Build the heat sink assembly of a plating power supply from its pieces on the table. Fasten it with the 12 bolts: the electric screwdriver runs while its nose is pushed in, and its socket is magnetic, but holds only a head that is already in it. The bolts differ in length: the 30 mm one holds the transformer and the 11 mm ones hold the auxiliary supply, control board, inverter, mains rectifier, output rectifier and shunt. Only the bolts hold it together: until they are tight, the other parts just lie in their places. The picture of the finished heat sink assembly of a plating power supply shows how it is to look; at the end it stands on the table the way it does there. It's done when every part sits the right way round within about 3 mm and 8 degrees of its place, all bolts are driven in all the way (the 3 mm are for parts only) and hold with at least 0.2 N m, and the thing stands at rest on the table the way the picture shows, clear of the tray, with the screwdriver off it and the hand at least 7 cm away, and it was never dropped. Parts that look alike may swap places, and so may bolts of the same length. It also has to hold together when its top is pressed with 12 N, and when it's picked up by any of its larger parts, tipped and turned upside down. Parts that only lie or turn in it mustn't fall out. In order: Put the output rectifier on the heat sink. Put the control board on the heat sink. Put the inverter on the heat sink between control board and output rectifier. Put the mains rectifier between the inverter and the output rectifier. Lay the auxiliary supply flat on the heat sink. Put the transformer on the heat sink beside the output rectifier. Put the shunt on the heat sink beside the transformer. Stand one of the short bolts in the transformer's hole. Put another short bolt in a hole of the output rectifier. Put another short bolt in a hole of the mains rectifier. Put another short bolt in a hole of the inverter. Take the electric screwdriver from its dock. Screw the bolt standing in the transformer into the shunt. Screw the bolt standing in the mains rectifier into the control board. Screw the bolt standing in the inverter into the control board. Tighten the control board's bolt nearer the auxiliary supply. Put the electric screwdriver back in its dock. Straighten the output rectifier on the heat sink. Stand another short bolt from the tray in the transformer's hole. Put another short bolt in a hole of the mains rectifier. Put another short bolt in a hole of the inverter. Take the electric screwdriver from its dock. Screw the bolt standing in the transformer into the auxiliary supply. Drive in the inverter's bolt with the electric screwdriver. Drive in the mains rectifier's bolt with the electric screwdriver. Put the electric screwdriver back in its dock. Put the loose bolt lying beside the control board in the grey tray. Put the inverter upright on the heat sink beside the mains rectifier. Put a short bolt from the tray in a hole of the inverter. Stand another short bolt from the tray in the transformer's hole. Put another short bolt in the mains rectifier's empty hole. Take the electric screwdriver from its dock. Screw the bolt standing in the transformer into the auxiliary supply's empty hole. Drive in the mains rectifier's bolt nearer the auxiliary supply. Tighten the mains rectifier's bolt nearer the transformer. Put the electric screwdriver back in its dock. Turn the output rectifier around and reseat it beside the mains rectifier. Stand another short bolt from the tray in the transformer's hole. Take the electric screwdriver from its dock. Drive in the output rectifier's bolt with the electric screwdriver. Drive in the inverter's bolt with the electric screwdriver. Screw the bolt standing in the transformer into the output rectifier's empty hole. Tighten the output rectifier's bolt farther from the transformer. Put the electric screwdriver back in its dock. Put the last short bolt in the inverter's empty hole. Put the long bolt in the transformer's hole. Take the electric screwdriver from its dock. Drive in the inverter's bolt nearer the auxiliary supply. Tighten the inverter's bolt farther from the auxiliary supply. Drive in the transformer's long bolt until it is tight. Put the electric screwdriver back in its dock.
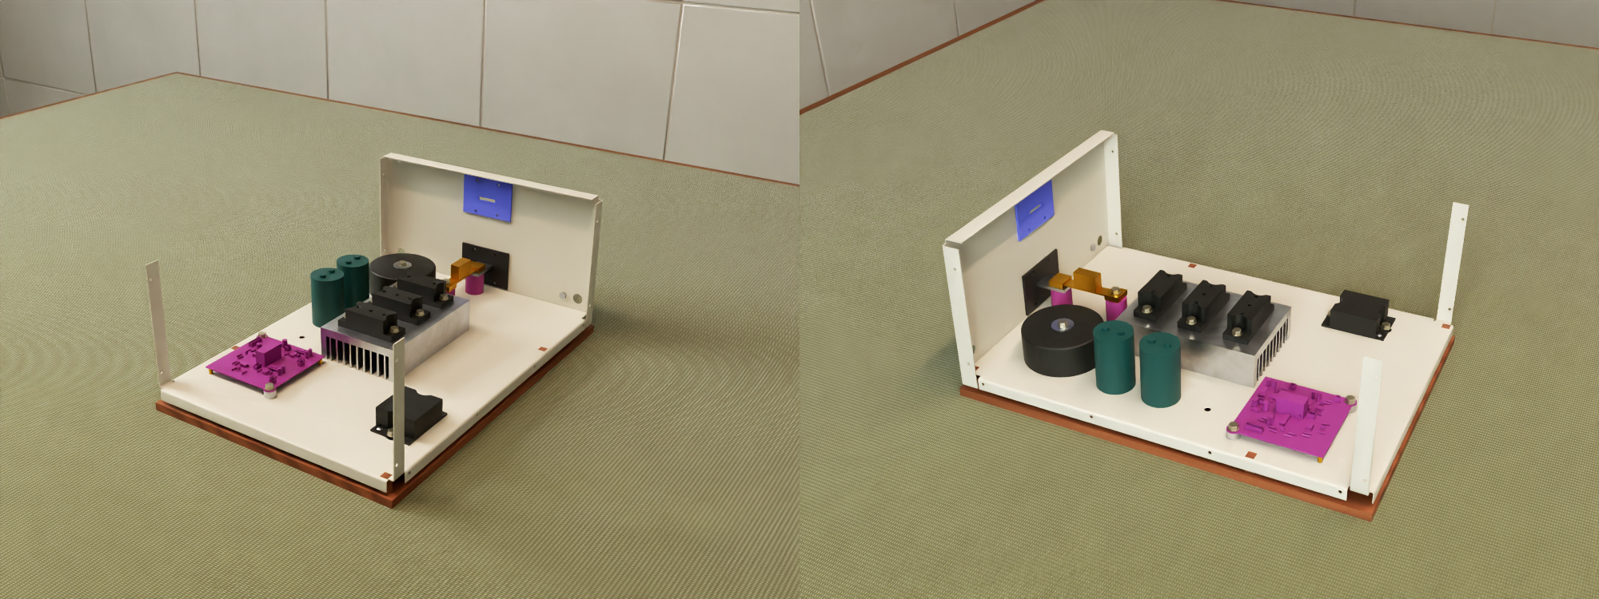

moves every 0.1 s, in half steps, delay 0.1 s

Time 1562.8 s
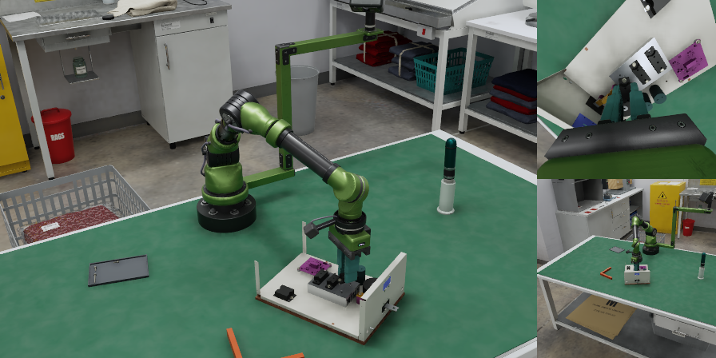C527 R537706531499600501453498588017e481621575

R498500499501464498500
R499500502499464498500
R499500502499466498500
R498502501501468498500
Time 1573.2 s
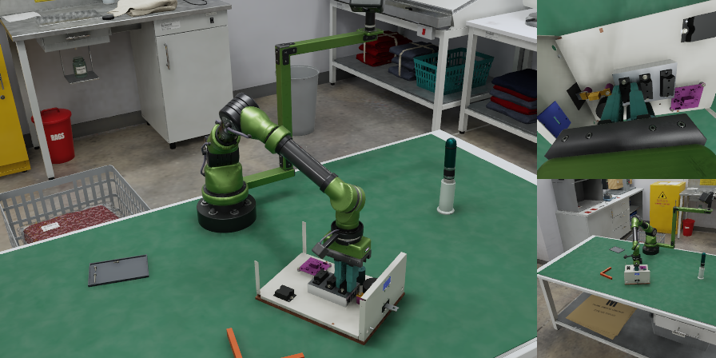C527 R537712531501600501418500558017e480622574

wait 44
R500500500
R498500499
hold
hold
hold
hold
hold
hold
hold
hold
Re508494507
hold
hold
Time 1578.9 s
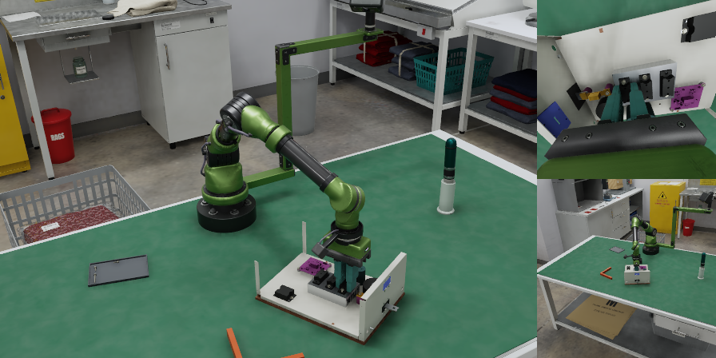C527 R537712531501600501418500558017e481622574

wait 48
R498500499
hold
R496500499
hold
hold
hold
hold
hold
hold
hold
Re507496506
hold
hold
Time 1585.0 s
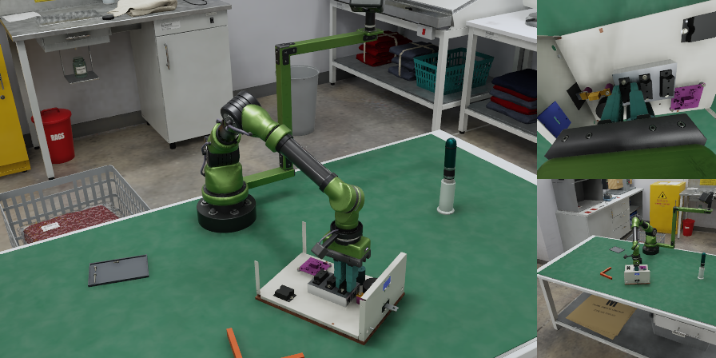C527 R537712531501600501418500558017e482621575

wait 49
R496498499
R496496499
R496492499
R498492499
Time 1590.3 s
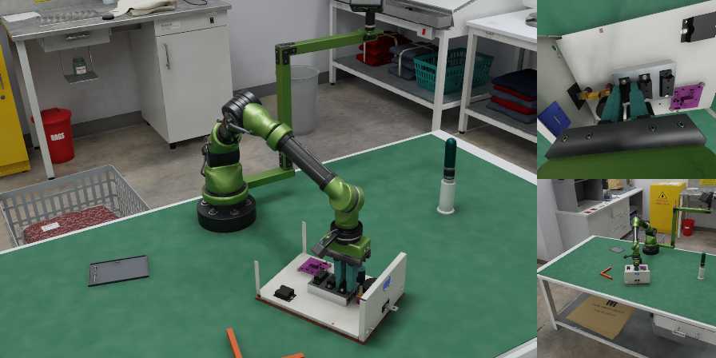C527 R536712531501600501418500558017e482621575

R502492501
hold
hold
hold
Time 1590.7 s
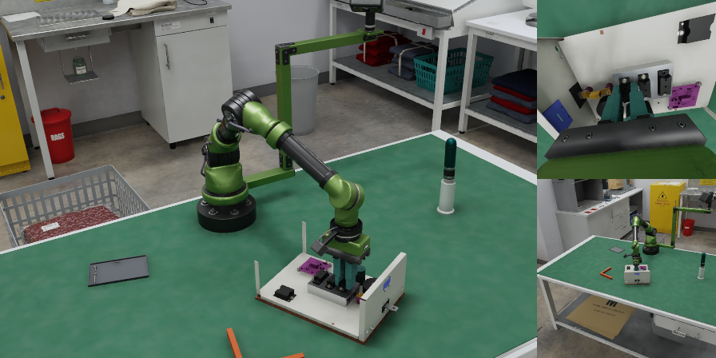C527 R536710531501600501418500558017e482620576

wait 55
R502500501
R504502501
hold
R500500500
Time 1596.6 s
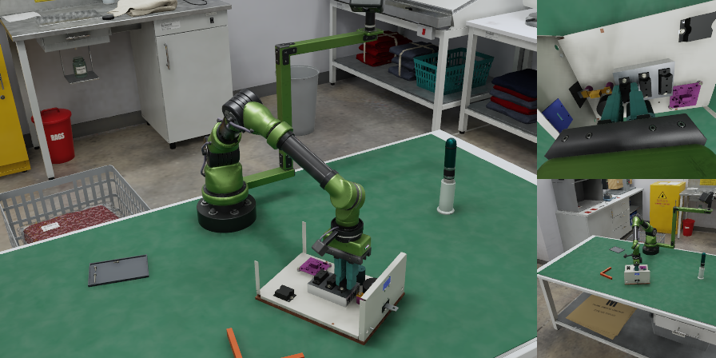C527 R537711531501600501418500558017e482620576

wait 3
R500502500
R502506501
hold
R499502502
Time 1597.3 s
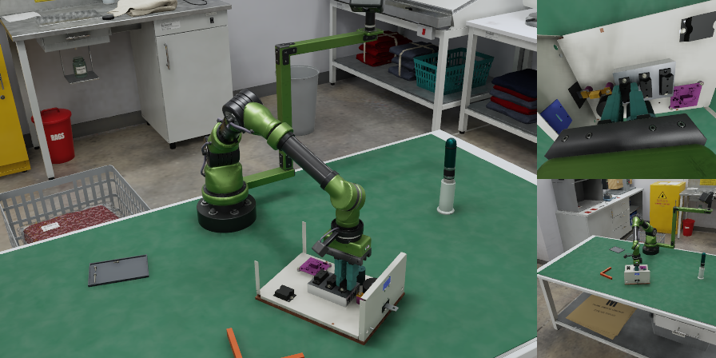C527 R537711531501600501418500558017e482621576

hold
R500500500
hold
hold
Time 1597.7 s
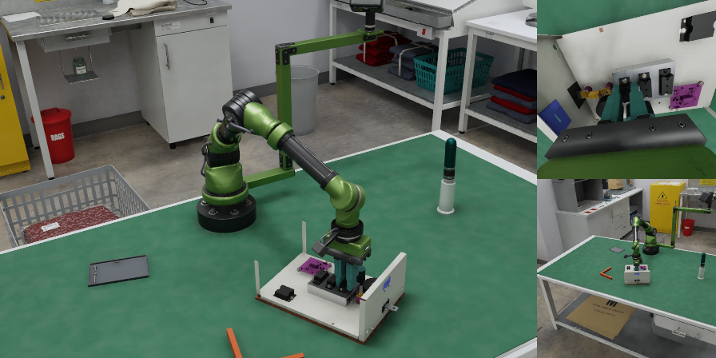C527 R537711531501600501418500558017e482620576

R501502498
R499506498
R499508498
R501506498
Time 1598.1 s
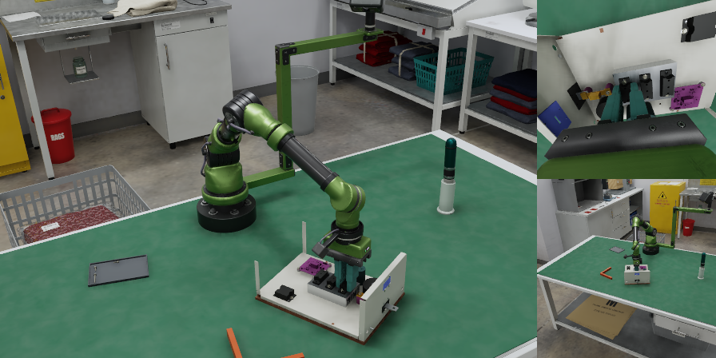C527 R537712531501600501418500557017e482621575

R501506498
R501506498500500500497
R501504498
hold
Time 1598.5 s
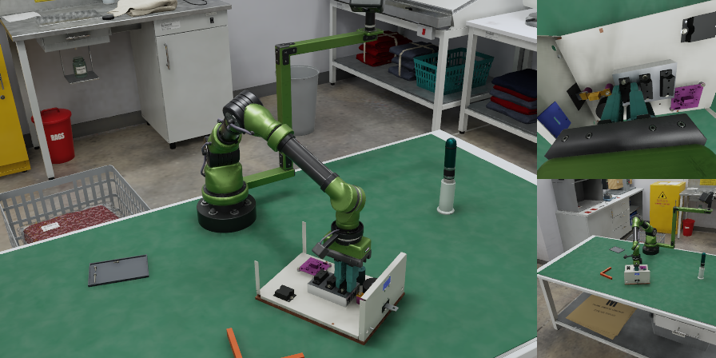C527 R537712531500600501418500558017e482621575

R501502498
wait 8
Re507496506
hold
hold
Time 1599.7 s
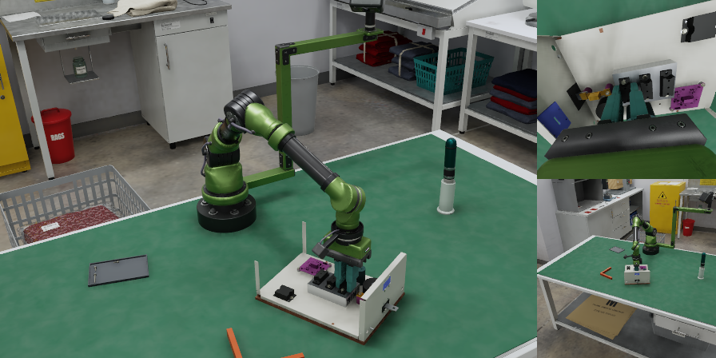C527 R537712531500600501418500557017e483621576

hold
hold
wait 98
R501498498
R501496498
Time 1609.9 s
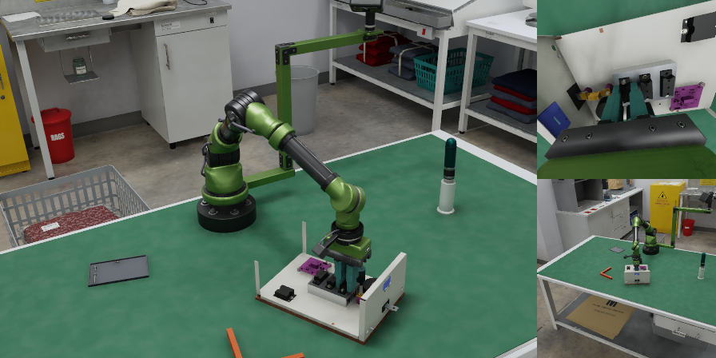C527 R537712531500600501418500557017e483621576

R501494498
hold
R500498500
hold
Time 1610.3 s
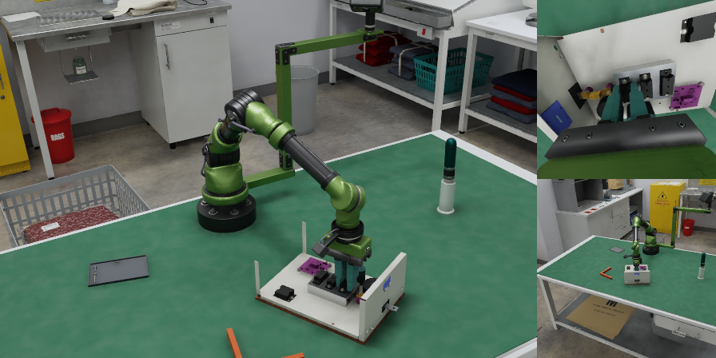C527 R537711531501600501418500558017e483620576

hold
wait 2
R501500502
hold
R501500502
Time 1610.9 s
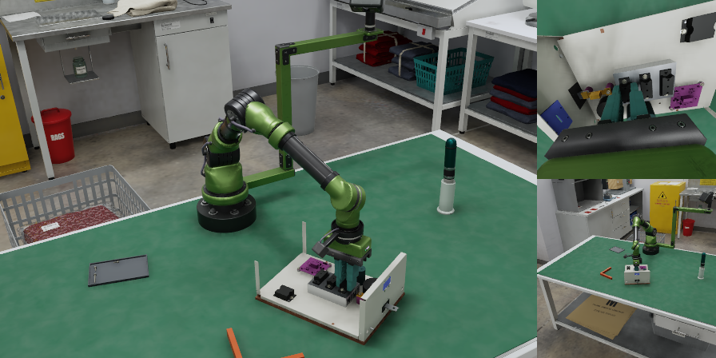C527 R537711531501600501418500558017e483620576

hold
hold
hold
hold
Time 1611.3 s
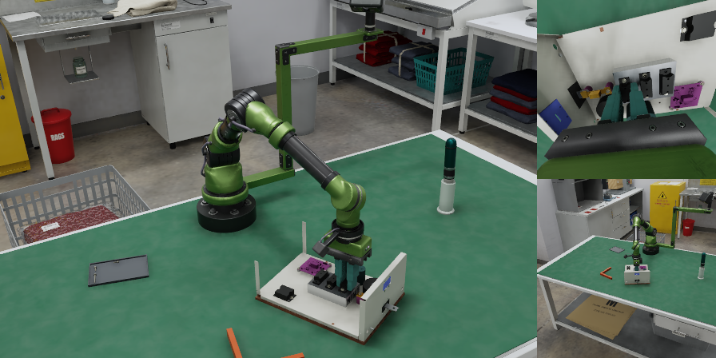C527 R537711531501600501418500558017e483620576

hold
R502500501
hold
R502500501
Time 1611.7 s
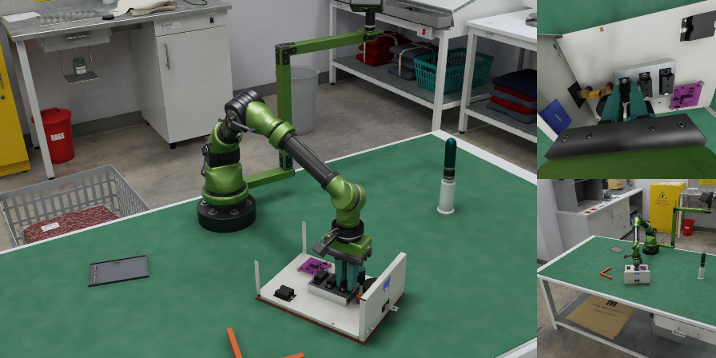C527 R537711531501600501418500558017e483620576

hold
hold
hold
hold
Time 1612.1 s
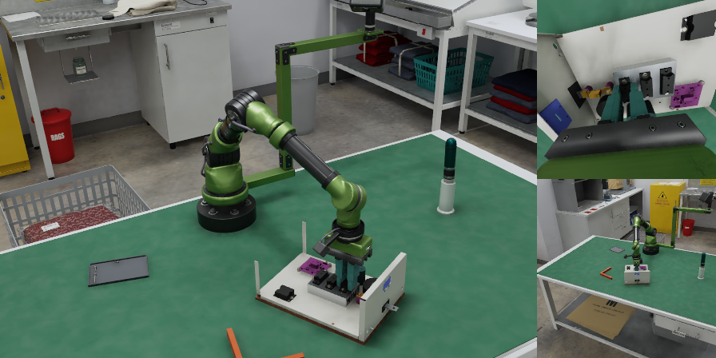C527 R537711531500600501418500558017e484620576

hold
R499500498
hold
hold
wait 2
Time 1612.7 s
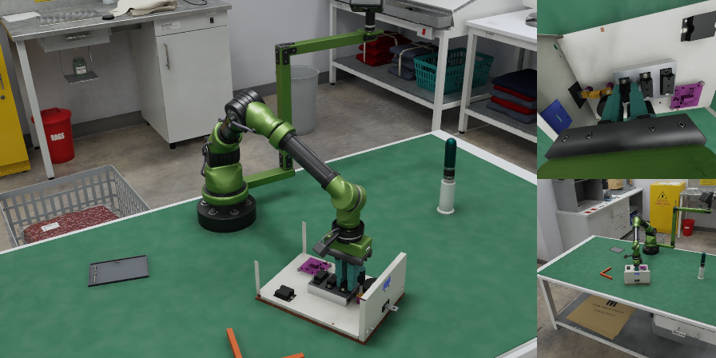C527 R537711531501600501418500558017e483620576

hold
hold
R498502499
R498504499
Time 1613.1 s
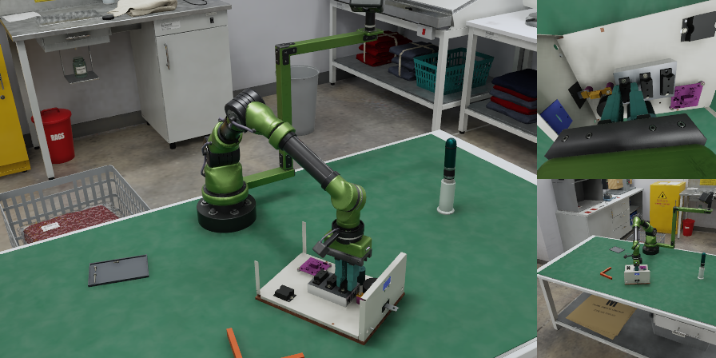C527 R537711531501600501418500558017e483620576

R498506499
R498506501
R498506499
hold
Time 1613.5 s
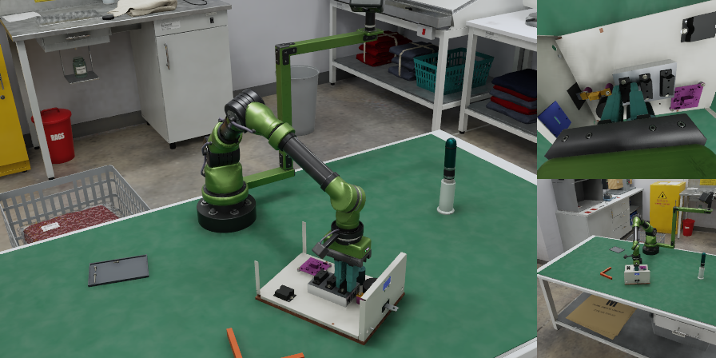C527 R537712531501600501418500557017e483621576

hold
hold
hold
hold
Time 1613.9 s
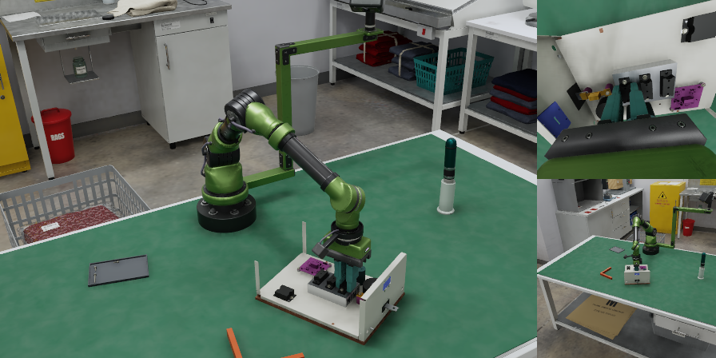C527 R537712531501600501418500558017e483621576

hold
hold
hold
hold
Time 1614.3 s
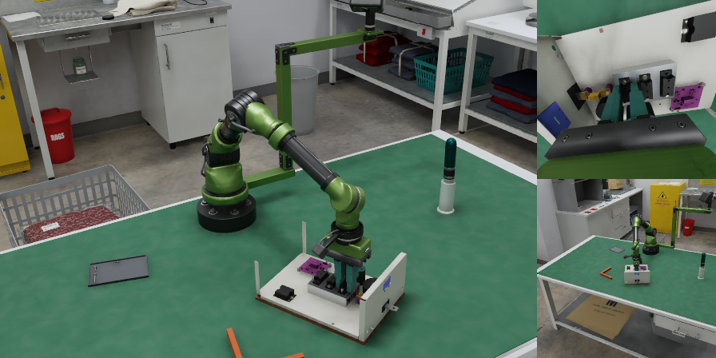C527 R537712531501600501418500558017e483621576

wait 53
R498502499
hold
R497500497
hold
hold
hold
hold
hold
hold
hold
hold
Re508494509
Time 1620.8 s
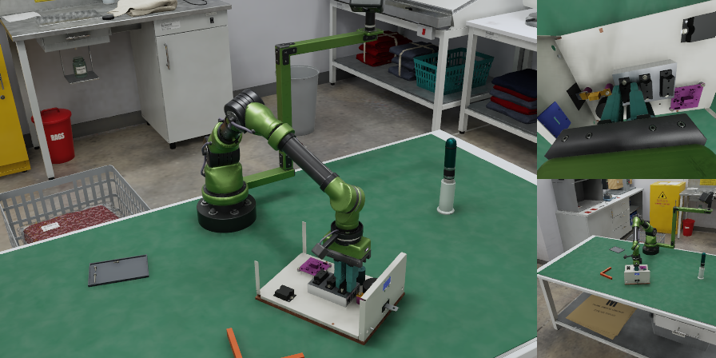C527 R537712531501600502418500557017e483621576

hold
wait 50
R497498497
R497496497
R497494497
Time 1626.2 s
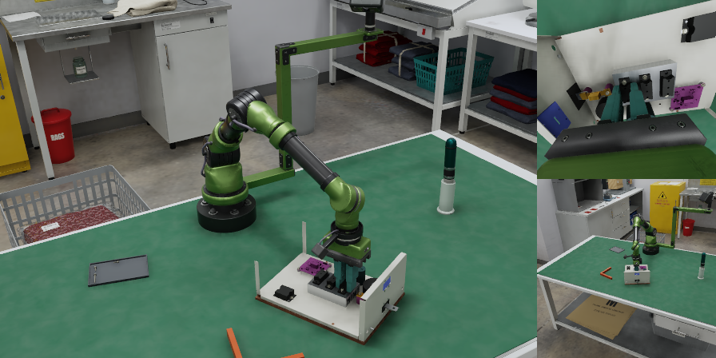C527 R537712531501600502418500557017e484620577

R497494497
R500498500
R503500503
R503500503
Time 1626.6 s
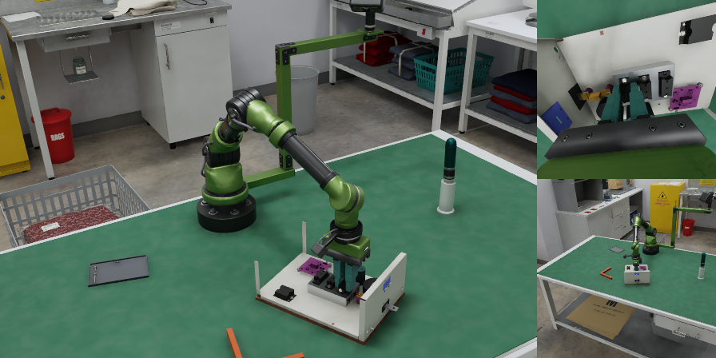C527 R536711530501600501418500558017e484620577

hold
hold
hold
hold
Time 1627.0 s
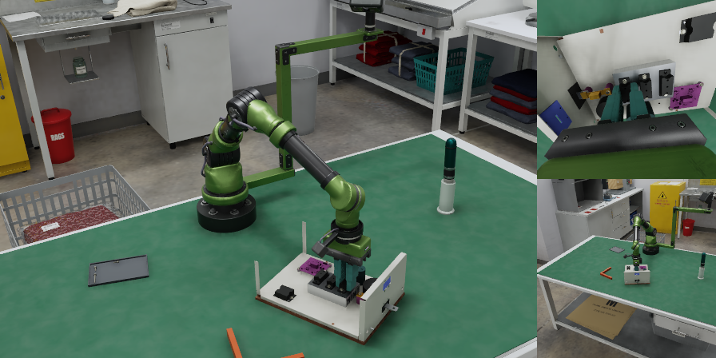C527 R536711531501600501418500558017e484620577

hold
R501500502
R503500503
R503500503
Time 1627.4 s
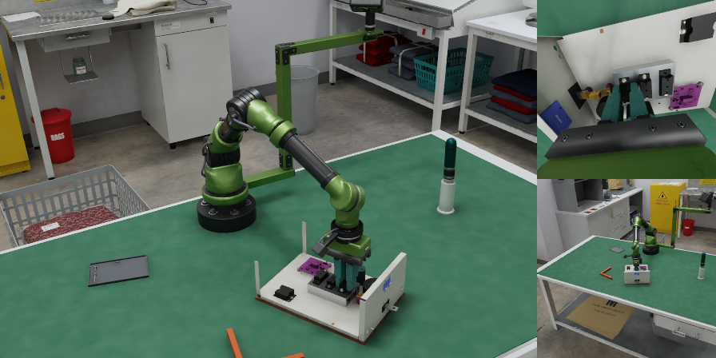C527 R536711531501600501418500558017e484620577

hold
hold
hold
hold
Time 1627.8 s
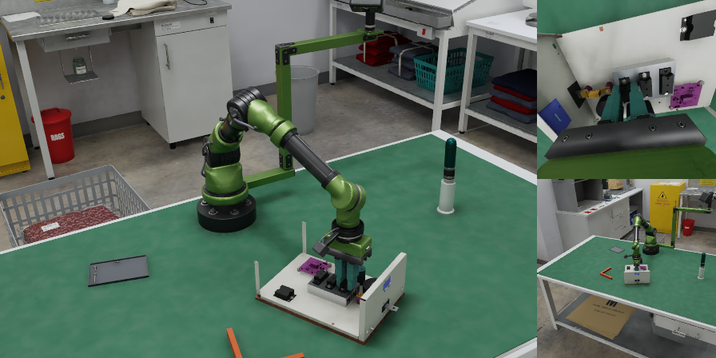C527 R537711531501600501418500558017e485620577

hold
hold
hold
hold
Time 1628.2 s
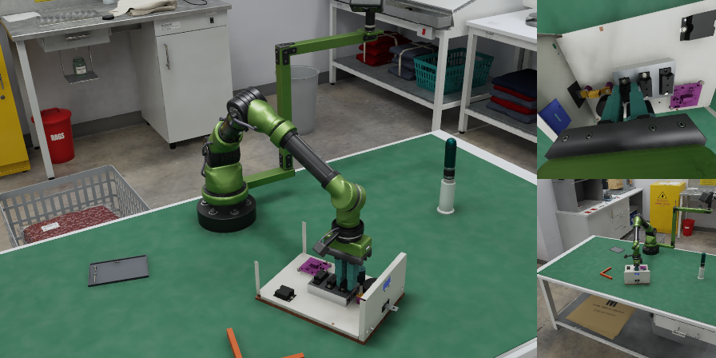C527 R537711531501600501418500558017e485620577

hold
hold
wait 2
R501500502
hold
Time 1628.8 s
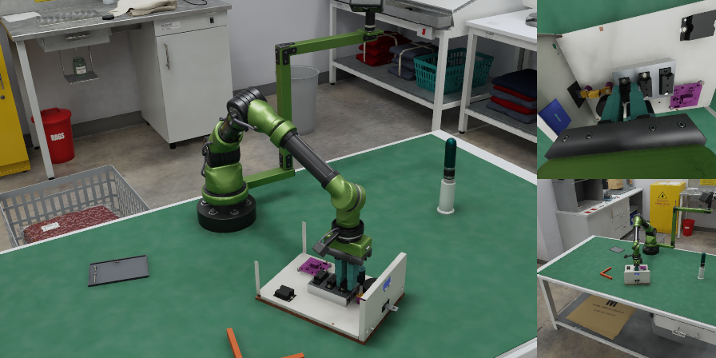C527 R537711531501600501418500558017e485620577

hold
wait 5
R500500500
R499500498
hold
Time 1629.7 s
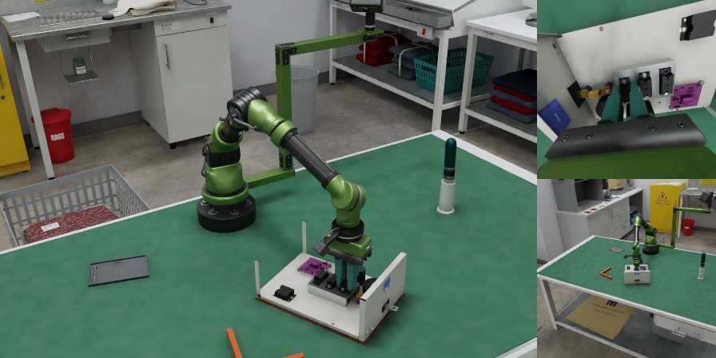C527 R537711531501600501418500557017e485620577

hold
hold
hold
hold
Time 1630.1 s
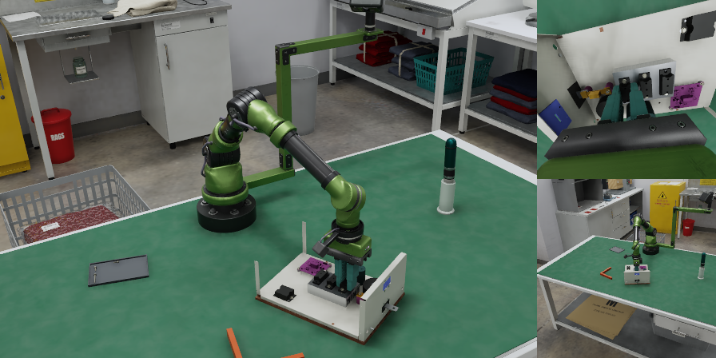C527 R537711531501600501418500558017e484620577

R500502500
R499504498
R499506498
R498508499
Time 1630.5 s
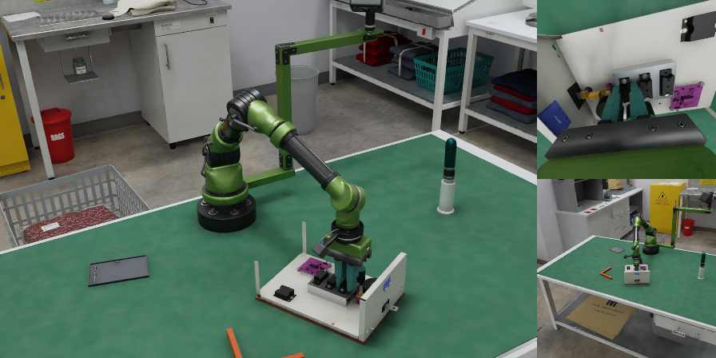C527 R537712531501600501418500558017e485620577

R500508500
hold
hold
R500504500
